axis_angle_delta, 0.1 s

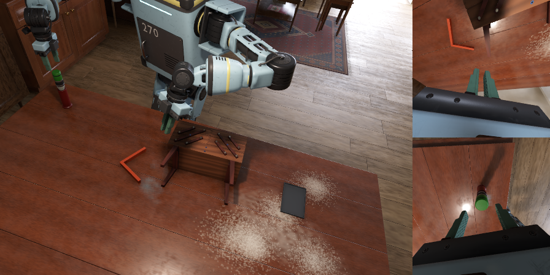R 414 -340 248, -1 0 -100, -86 -50 1, 62. L 407 329 289, 34 -5 -94, 17 98 1, 12. Base. Camera 936 823 1019, -59 -36 -73, -60 79 9

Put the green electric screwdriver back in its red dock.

done
